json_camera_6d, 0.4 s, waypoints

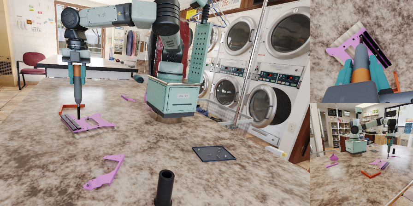R -309 -88 678, -9 96 28, -96 -2 -27, 30. Camera 371, 10 -95 -28
{"arm": {"position": [-0.309, -0.088, 0.678], "rotation": [0.251, 0.294, -0.922, -0.963, -0.017, -0.268], "gripper": 0.030}}

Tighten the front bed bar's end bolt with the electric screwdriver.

{"arm": {"position": [-0.309, -0.084, 0.680], "rotation": [0.251, 0.294, -0.922, -0.963, -0.017, -0.268], "gripper": 0.000}}
